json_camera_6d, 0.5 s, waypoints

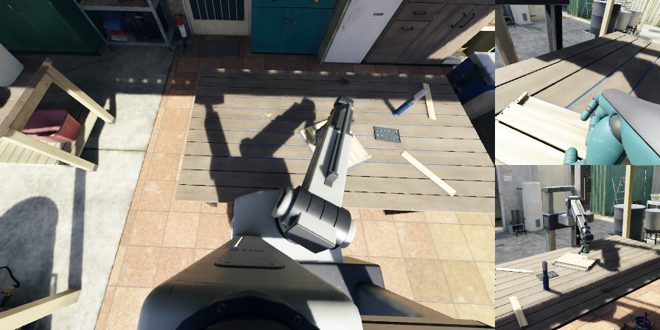R 442 -108 943, 32 67 66, -91 42 2, 24, tips 16 18 106, 16 78 105, 6 37 86, -9 32 78, -18 32 70. Base. Camera 884, 0 -36 -93
{"arm": {"position": [0.442, -0.108, 0.943], "rotation": [0.264, 0.610, -0.747, -0.909, 0.416, 0.019], "gripper": 0.024, "thumb": [0.016, 0.018, 0.106], "index": [0.016, 0.078, 0.105], "middle": [0.006, 0.037, 0.086], "ring": [-0.009, 0.032, 0.078], "little": [-0.018, 0.032, 0.070]}, "base": [0.000, 0.000, 0.000]}

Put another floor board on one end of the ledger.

{"arm": {"position": [0.442, -0.107, 0.943], "rotation": [0.264, 0.610, -0.747, -0.909, 0.416, 0.019], "gripper": 0.024, "thumb": [0.016, 0.017, 0.106], "index": [0.016, 0.078, 0.105], "middle": [0.006, 0.037, 0.087], "ring": [-0.009, 0.032, 0.078], "little": [-0.018, 0.032, 0.071]}, "base": [-0.001, -0.021, 0.000]}
